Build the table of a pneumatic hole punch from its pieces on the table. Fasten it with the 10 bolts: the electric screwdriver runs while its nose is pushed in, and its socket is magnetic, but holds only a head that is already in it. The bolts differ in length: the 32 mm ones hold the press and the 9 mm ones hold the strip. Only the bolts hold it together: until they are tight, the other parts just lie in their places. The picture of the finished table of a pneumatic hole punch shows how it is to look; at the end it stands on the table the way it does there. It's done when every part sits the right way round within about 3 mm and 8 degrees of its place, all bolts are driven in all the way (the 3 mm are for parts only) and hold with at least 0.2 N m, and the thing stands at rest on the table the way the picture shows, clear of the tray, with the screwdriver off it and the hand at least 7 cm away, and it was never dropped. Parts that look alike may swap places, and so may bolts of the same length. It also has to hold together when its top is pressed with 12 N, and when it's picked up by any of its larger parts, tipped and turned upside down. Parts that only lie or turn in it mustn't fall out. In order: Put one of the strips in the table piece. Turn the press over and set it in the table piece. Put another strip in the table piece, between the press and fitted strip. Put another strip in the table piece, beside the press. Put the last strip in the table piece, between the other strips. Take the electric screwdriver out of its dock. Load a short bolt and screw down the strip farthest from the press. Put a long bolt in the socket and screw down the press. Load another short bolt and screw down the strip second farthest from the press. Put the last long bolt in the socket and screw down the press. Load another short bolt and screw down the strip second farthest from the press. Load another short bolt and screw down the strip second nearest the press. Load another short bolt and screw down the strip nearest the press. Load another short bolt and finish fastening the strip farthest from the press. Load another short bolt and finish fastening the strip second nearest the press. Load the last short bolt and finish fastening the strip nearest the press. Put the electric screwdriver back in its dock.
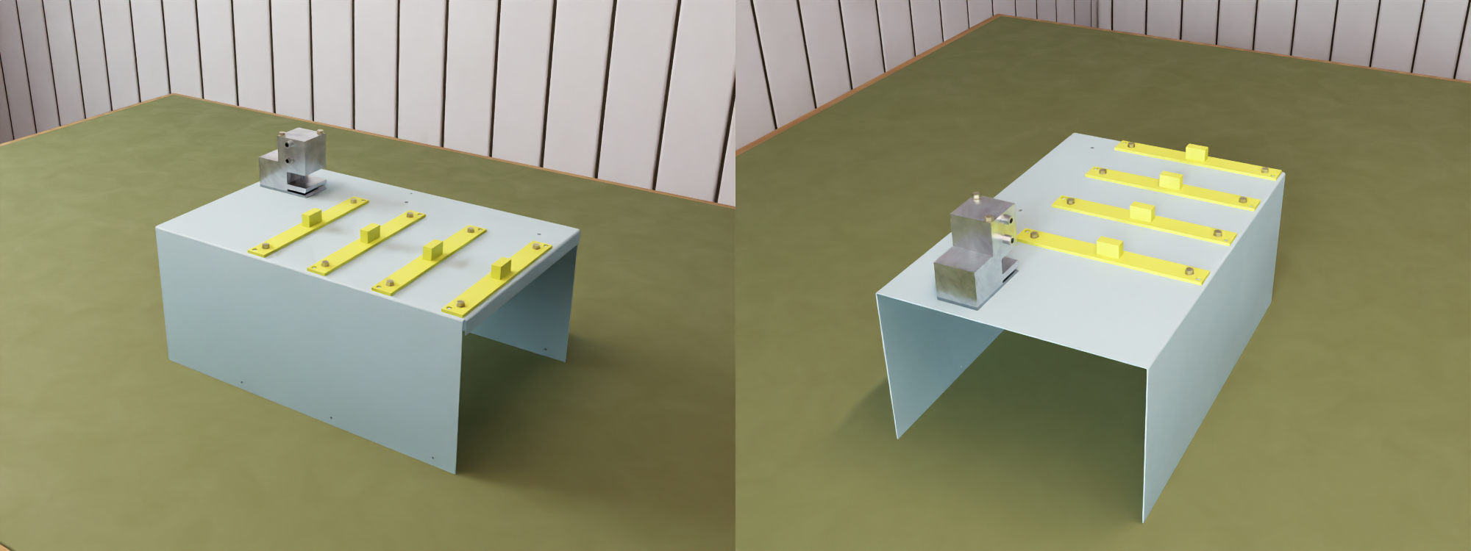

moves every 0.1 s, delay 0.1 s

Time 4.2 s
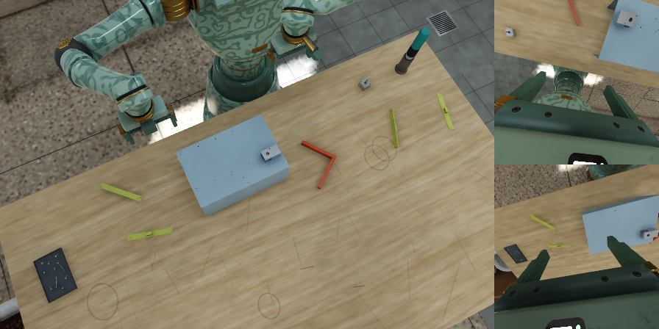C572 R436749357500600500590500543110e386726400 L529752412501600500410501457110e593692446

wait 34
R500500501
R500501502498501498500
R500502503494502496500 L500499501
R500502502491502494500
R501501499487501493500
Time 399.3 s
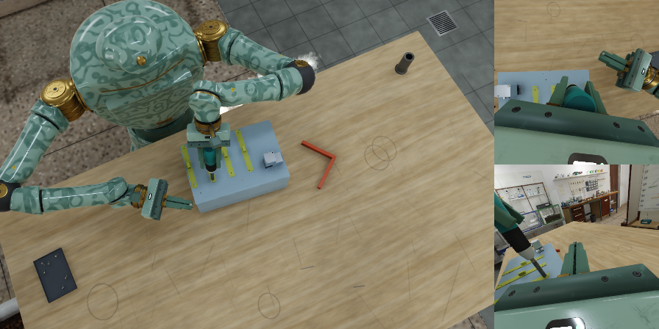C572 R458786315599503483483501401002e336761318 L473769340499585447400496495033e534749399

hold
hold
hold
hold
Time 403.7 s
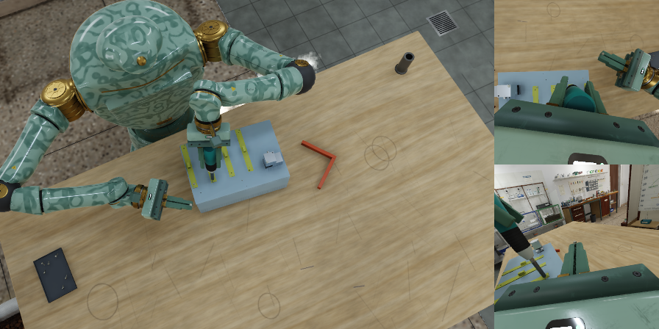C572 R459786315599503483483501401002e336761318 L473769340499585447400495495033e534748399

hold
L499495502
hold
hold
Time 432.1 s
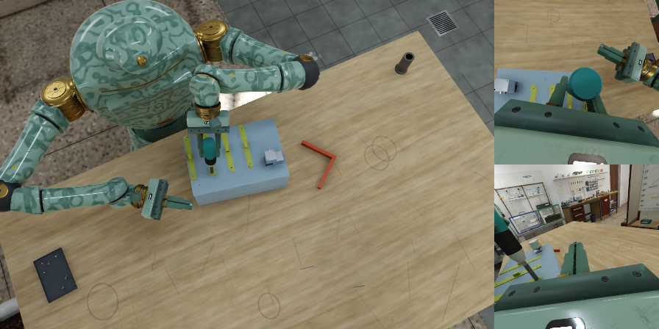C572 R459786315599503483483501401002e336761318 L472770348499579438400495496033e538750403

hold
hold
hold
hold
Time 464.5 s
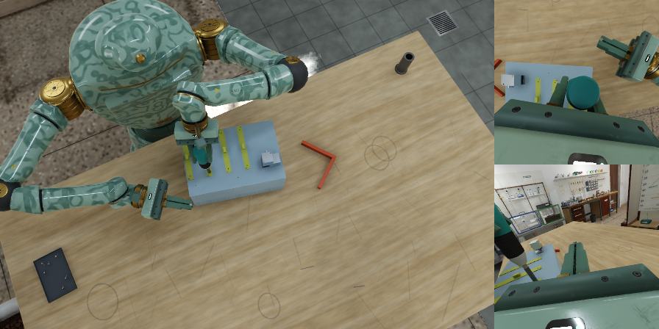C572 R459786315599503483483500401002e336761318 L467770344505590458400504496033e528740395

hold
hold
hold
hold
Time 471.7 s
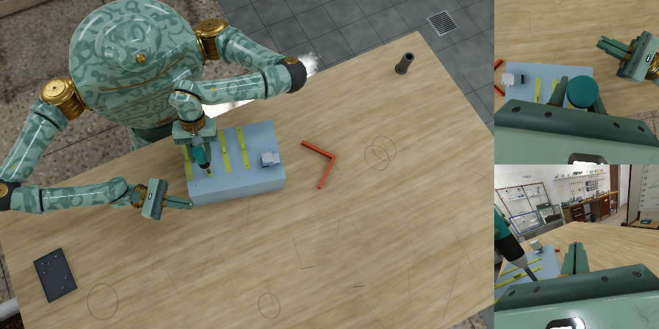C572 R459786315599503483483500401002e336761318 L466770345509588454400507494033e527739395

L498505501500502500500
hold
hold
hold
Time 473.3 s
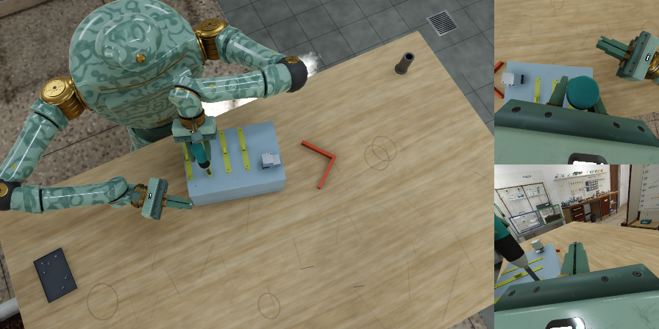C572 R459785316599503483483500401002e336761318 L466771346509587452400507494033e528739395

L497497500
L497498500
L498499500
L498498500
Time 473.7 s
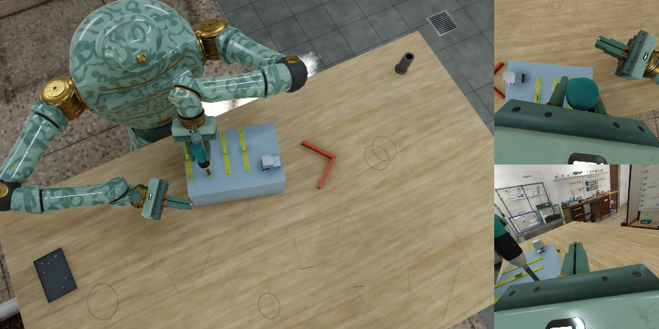C572 R459786315599503483483500401002e336761318 L466770346508588453400507496033e527739395

L498499500
L499498501
hold
hold
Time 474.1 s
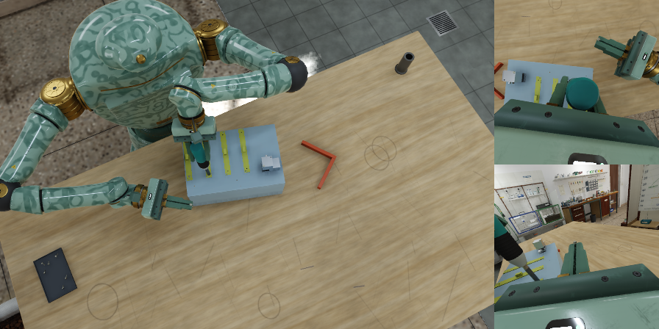C572 R459786315599503483483501401002e336761318 L466770345508588453400506496033e528739395

hold
hold
hold
hold
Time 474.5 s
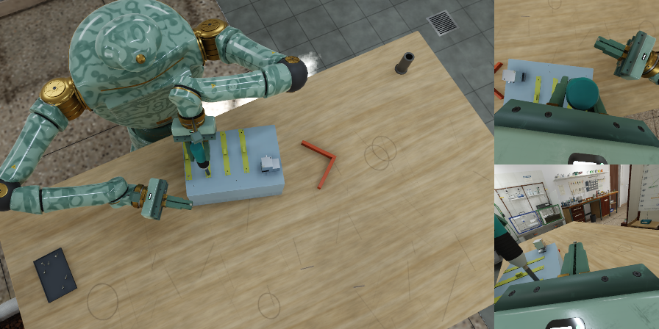C572 R459786315599503483483500401002e336761318 L465769345507588452400506496033e528739395

hold
hold
hold
hold
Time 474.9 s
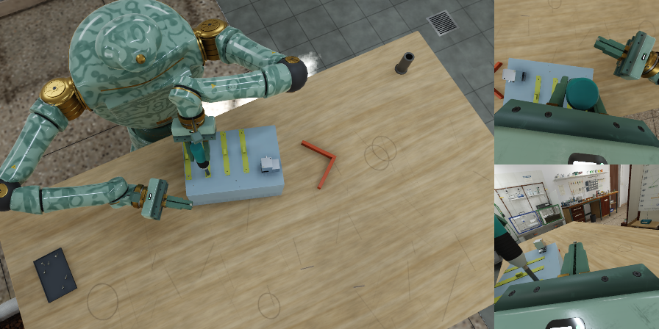C572 R458786315599503483483501401002e336761318 L465769345507588453400506496033e528739395

hold
hold
hold
hold
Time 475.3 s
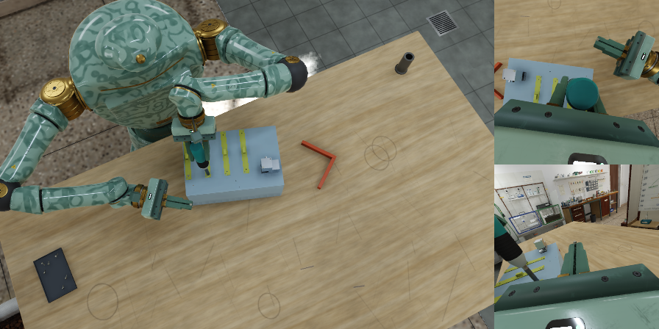C572 R459786315599503483483500401002e336761318 L465769345507588452400506496033e528739395

hold
hold
hold
L500501501
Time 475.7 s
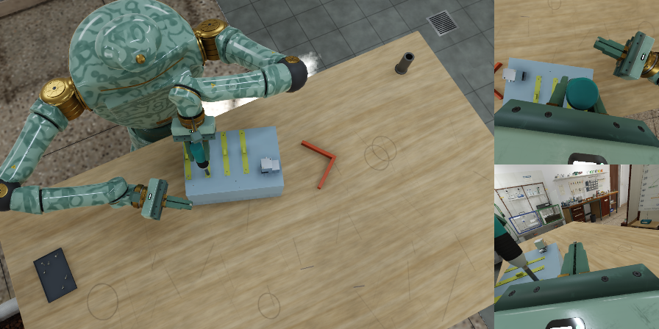C572 R458786315599503483483501401002e336761318 L465769345507588452400506496033e528739395

L500500501
hold
L501500501502500500500
L501499502500500500500
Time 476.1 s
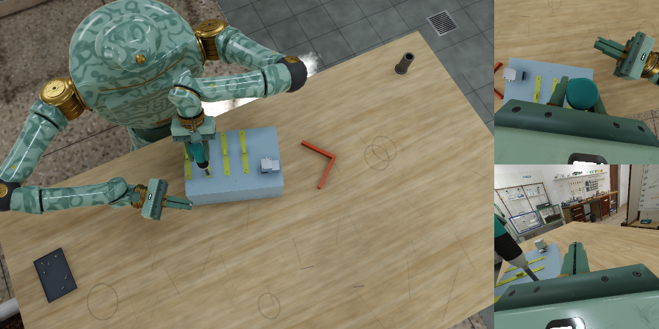C572 R458786315599503483483501401002e336761318 L465769345507588452400506496033e527739395

L501499502500500501500
L501499502500500501500
L500499502499500501500
L500499502499500501500
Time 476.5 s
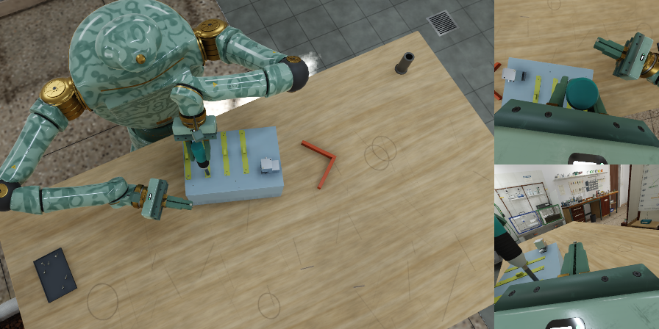C572 R459786315599503483483501401002e336761318 L466769346506587451400504496033e529740396

L500499502499500501500
hold
L500500501
hold
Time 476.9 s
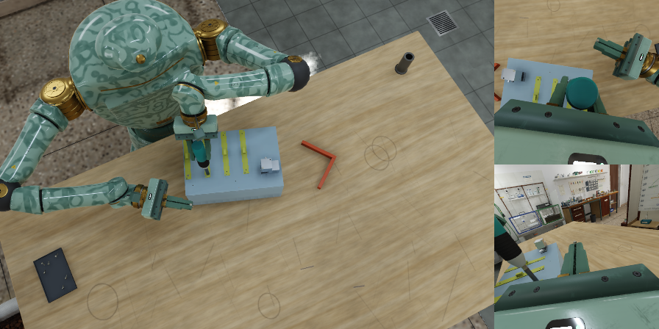C572 R459786315599503483483500401002e336761318 L466769346505586449400503496033e529740397

L499499501
hold
hold
hold
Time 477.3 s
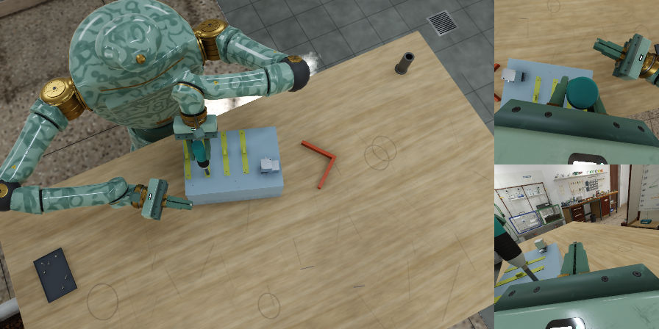C572 R459786315599503483483501401002e336761318 L466769346505586449400504496033e529740397

hold
hold
hold
hold
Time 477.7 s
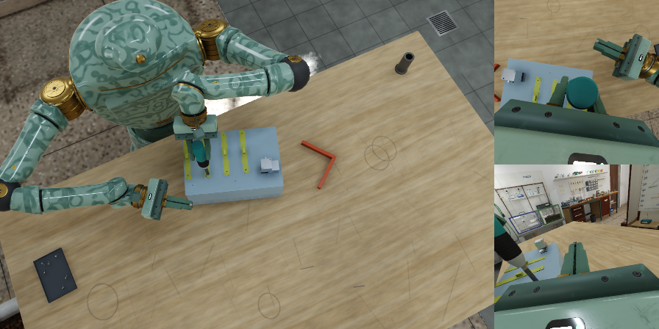C572 R459786315599503483483501401002e336761318 L466769346505586449400503496033e529740397

hold
L500500501
hold
hold
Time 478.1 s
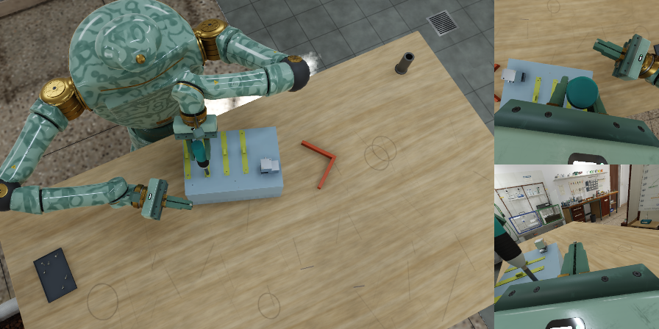C572 R458786315599503483483501401002e336761318 L466769346505586449400503496033e529740397

hold
hold
hold
L500501501
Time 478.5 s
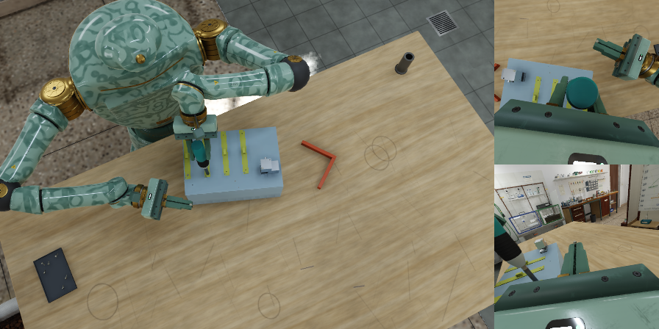C572 R458786315599503483483501401002e336761318 L466769346505586449400503496033e529740397

L500500501
hold
hold
hold
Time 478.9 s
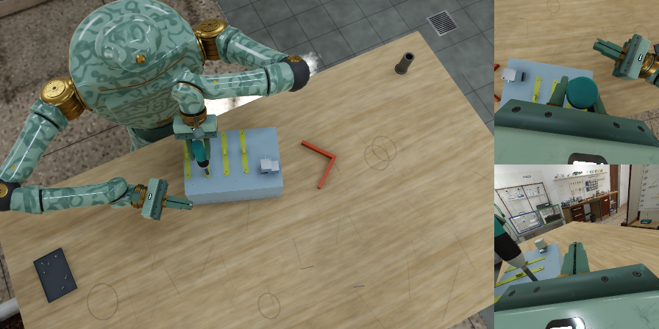C572 R458786315599503483483501401002e336761318 L466769346505586449400503496033e529740397

hold
hold
L500501501
L501500501
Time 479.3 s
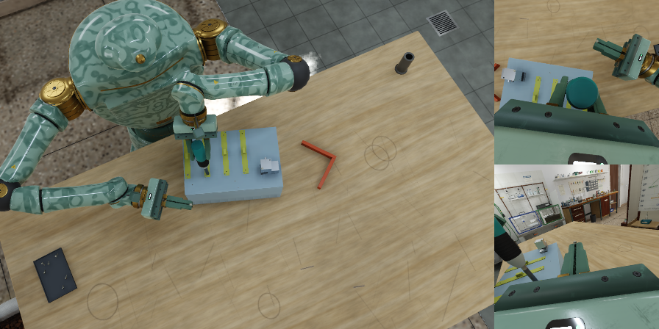C572 R458786315599503483483500401002e336761318 L466769346505586449400503496033e529740397

hold
L500501500
L500500501
L500499501501500500500
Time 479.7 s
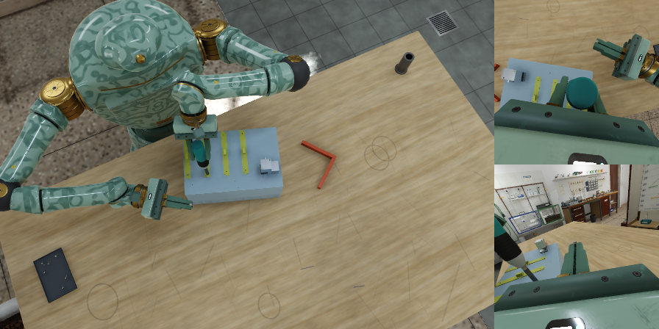C572 R458786315599503483483500401002e336761318 L466769346505586449400503496033e529740397

L499499501500500500514
L499499501500500500508
hold
hold
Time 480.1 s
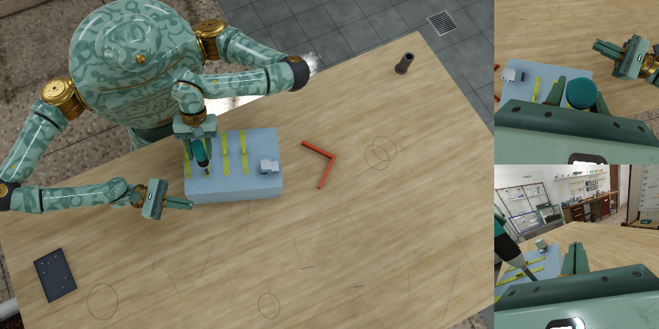C572 R458786315599503483483501401002e336761318 L466769346505586449400503496041e529740397

hold
hold
hold
L500501500
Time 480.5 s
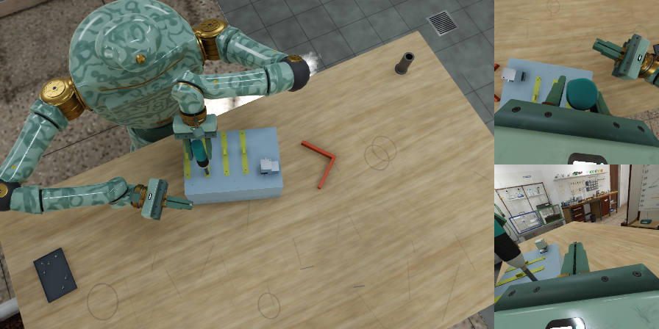C572 R458786315599503483483501401002e336761318 L466769346505586449400503496041e529740397

L500502500
L500503500501500500500
L500503500e499505496
L499503500501500500500
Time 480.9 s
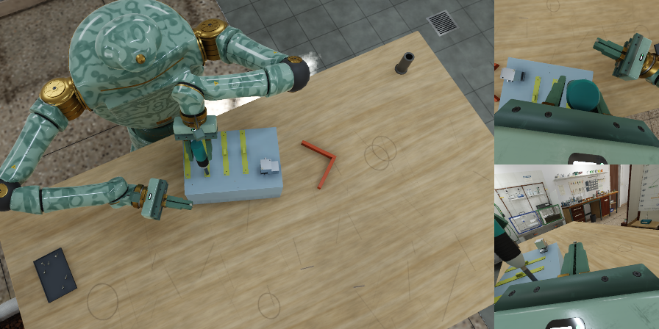C572 R458786315599503483483501401002e336761318 L466770346505586450400503496041e529741396

L500502499
L499500500
hold
hold
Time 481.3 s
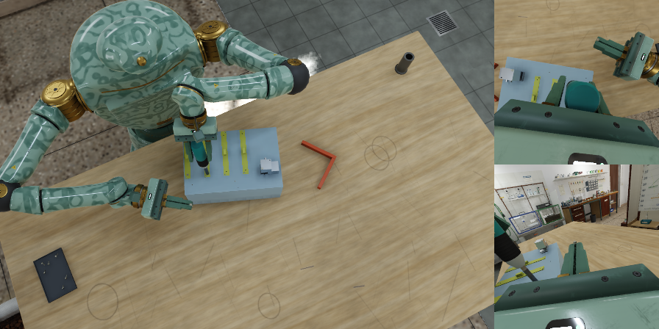C572 R458785315599503483483500401002e336761318 L465771345505586450400503496041e529742395

L500500500500500500460
hold
hold
hold
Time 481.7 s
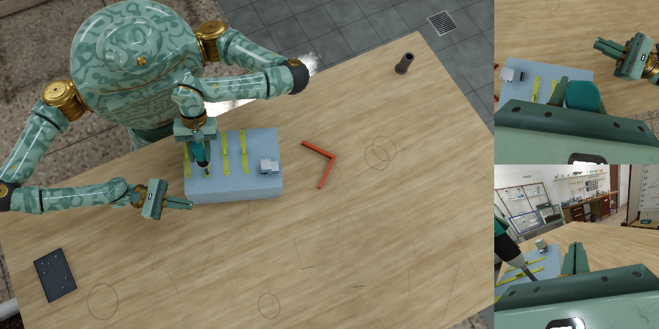C572 R459786315599503483483501401002e336761318 L466771345505586450400504496033e529742395

hold
hold
L500499502
hold
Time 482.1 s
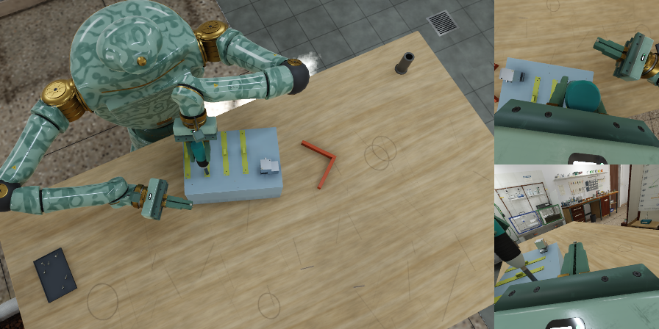C572 R459786315599503483483501401002e336761318 L466771345505586449400504496033e529742395

hold
L499499501
hold
hold
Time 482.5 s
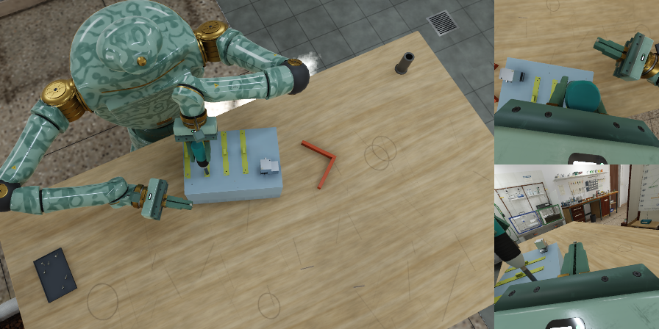C572 R458786315599503483483501401002e336761318 L466771345505586449400504496033e529742395

hold
hold
hold
hold
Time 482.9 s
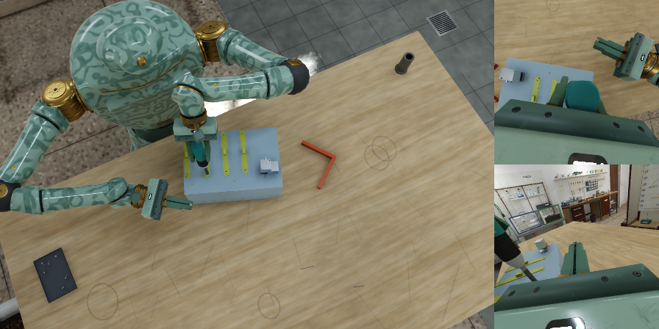C572 R459786315599503483483501401002e336761318 L466771345505586449400503496033e529742395

hold
hold
hold
hold
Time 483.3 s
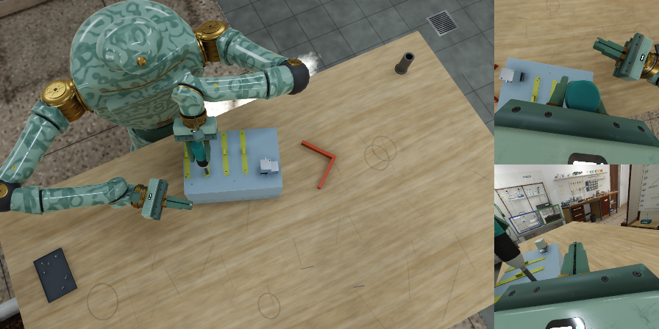C572 R458786315599503483483501401002e336761318 L465771345505586449400503496033e529742395

hold
hold
hold
hold
